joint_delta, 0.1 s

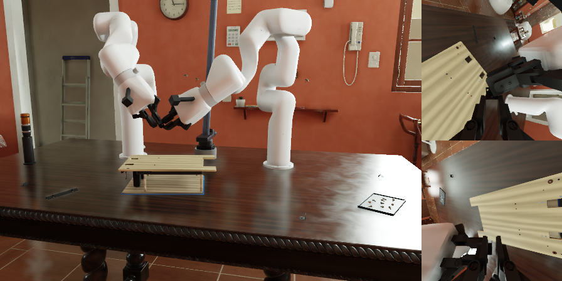R joints 45 -15 -21 139 37 47 0, 419 -77 230, 0 57 -82, 0 -82 -57, 13. L joints 46 -8 -11 141 82 41 -55, 391 -31 219, 2 -83 -56, -43 -51 74, 19. Camera 1505 368 386, -96 -22 -19, -22 97 1

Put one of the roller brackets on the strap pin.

R494491499498490510506500 L500500500500500500500493
